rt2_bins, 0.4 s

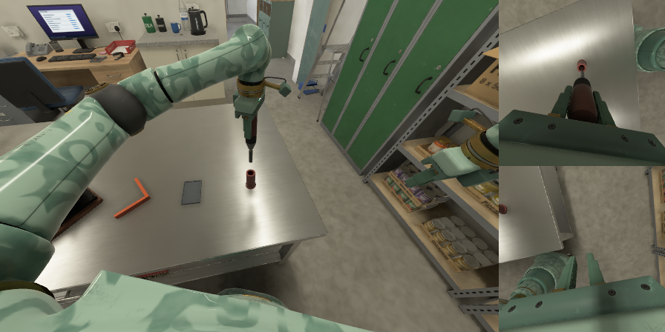R 436 -352 292, 19 7 -98, 35 -94 0, 20. L 547 81 305, 0 0 -100, -98 18 0, 37. Base. Head 10 50. Camera 136 12 627, 63 11 -77, 17 -98 0

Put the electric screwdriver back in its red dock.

0 128 128 128 128 128 128 209 128 128 128 128 128 128 192 128 128 128 128 128
